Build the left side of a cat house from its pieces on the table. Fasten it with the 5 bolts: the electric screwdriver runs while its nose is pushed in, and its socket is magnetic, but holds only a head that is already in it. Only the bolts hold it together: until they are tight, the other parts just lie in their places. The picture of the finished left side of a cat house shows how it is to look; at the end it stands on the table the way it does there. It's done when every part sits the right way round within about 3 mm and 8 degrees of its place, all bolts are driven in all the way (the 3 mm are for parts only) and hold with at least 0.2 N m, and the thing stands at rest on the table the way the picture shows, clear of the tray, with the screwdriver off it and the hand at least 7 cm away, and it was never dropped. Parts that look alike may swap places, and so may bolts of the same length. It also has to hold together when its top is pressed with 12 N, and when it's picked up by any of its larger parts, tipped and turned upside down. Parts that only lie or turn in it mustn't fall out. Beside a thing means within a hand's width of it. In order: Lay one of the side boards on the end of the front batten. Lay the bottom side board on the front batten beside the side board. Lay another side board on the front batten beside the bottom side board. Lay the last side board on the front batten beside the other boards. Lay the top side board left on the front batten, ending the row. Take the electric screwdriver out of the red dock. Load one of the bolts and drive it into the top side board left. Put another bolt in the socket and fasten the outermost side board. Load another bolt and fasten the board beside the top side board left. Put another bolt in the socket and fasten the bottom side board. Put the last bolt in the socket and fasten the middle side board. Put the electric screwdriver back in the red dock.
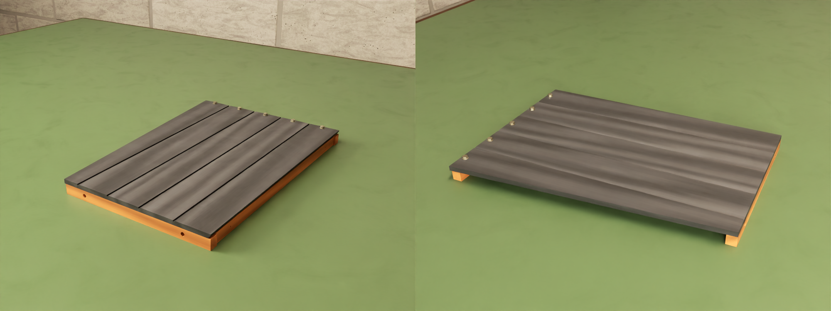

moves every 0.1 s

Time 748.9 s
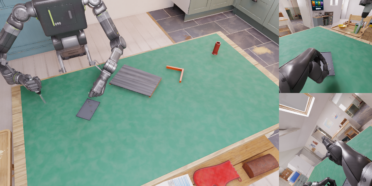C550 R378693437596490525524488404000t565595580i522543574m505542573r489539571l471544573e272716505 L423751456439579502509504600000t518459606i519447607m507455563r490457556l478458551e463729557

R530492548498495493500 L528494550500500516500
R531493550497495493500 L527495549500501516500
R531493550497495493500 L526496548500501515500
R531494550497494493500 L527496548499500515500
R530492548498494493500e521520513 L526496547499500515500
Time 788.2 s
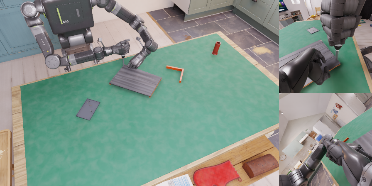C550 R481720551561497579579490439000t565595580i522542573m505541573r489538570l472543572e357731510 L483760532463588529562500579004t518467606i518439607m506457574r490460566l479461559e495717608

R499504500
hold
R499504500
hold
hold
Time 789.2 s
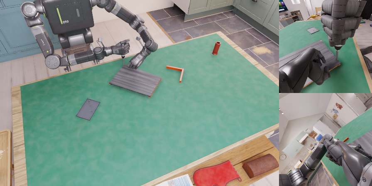C550 R481720551561497580579490440000t565595580i522541573m505540572r489537570l472543572e356731510 L483760532463588529562500579004t518467606i518439607m506457574r490460566l479461559e495717608

Ri500501495m500502494r500501496l500500498
hold
hold
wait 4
R499502500
R498500498
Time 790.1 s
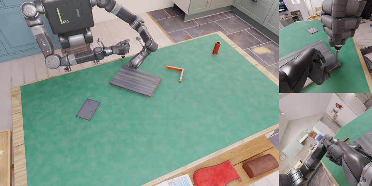C550 R481720551561497579579490439000t565595580i522542573m505540572r489537570l472543572e356731510 L483760532463588529562500579004t518467606i518439607m506457574r490460566l479461559e495717608

R495498499502500499500m500502495
R491499503499500496500
R487501509495500493500
R483504515491500490500e483525544
R479506518489500488500e481524549
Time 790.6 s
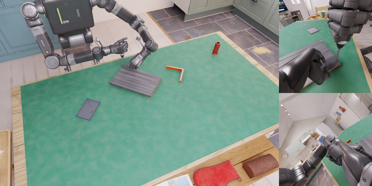C550 R477719555560498580578479440000t565595580i522541573m505540572r489537570l472543572e352736518 L483760532463588529562500579004t518467606i518439607m506457574r490460566l479461559e495717608

R478508519487500487500e481520550
R479509519487500487500e483515544
R482510516488500488500e487510535
R485509512491500491500e491506523
R491505507495500495500e494503509
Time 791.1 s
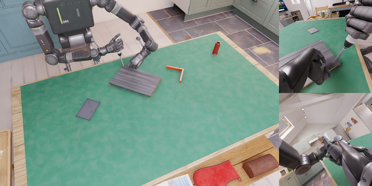C550 R468723564560502580571452448000t565595580i522541573m505540572r489537570l472543572e345743537 L483760532463588529562500579004t518467606i518439607m506457574r490460566l479461559e495717608

R495500502
R497495501e499499494
R497492502
R497491503
R497493502
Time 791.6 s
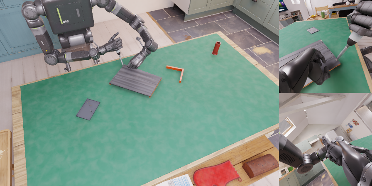C550 R467722565560502580570451448000t565595580i522541573m505540572r489537570l472543572e344743536 L483760532463588529562500579004t518467606i518439607m506457574r490460566l479461559e495717608

R498495501
hold
hold
hold
hold
hold
hold
R499499499499500500500
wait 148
R498493498500501500500 L500497499
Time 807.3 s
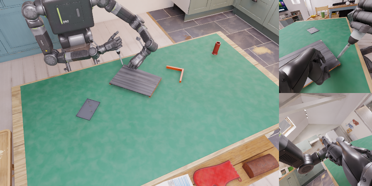C550 R466721566560502580570451448000t565595580i522541573m505540572r489537570l472543572e343743535 L483760532463588529562500579004t518467606i518439607m506457574r490460566l479461559e495717608

R496486495501503500500 L499495499
R491479486502505501500 L496490495500499499500
R485477476503506502500 L492486489500497499500
R477480463503506502500 L485485478500494499500
R472485454504507501500 L477487468500491498500
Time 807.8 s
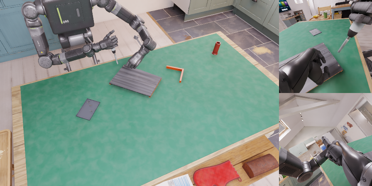C550 R459712555567500574566455440000t565595580i522541573m505540572r489537570l472543572e337741525 L479755526462588527557499582004t518467606i518439607m506457574r490460566l479461559e495717606

R468490450504507501500 L471491460500488498500
R466493452504507501500 L470494457499487498500
R468494454503506502500e464492486 L470497455499487498500
R470493455504506502500e466490487 L471497455499488498500
R471492453504507501500e468489487 L470497453499489498500
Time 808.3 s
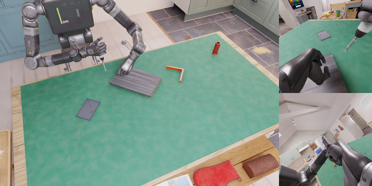C550 R444708531576497565560461429000t565595580i522541573m505540572r489537570l472543572e318738518 L465753504460590519539498592004t518467606i518439607m506457574r490460566l479461559e490723594

R471492453504507501500 L469498453499489498500
R471491454503506501500 L467498455499489498500
R469490454503506501500 L467498456499488498500
R470492455503507502500 L468498456499489497500
R471494456504507502500 L469498455499489497500
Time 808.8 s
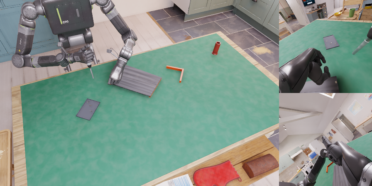C550 R429704507583495556551468421000t565595580i522541573m505540572r489537570l472543572e303731514 L448752480461592511521498598004t518467606i518439607m506457574r490460566l479461559e482729576

R471494455504507501500 L470497455499489498500
R470494455504506501500e478491504 L470498455499488498500
R470493456503506502500 L471500455499488498500
R471491455503507502500 L471502454499488497500
R472491454504507502500 L471507457499487497500e477495468
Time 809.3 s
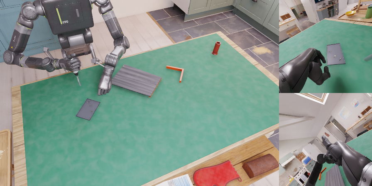C550 R414701483589493545542474413000t565595580i522541573m505540572r489537570l472543572e291725514 L434753457463593502501498600004t518467606i518439607m506457574r490460566l479461559e468730557

R473492453504507502500e487488496 L471513462499487497500e486491472
R473492453503506502500 L479519473499489498500
R472492453503507502500 L487522482499492499500
R471491455503507501500 L495522492499495499500
R471491456504507502500 L498518498e496503502
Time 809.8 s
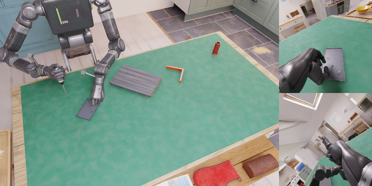C550 R399698459594493535533481407000t565595580i522541573m505540572r489537570l472543572e285719511 L425763445466594496486499599004t518467606i518439607m506457574r490460566l479461559e460728548

R471491456504507502500e492488494 L501512501
R470490456503507502500 L502507501
R472491458503506502500
R473491460503506502500
R480492469503505502500
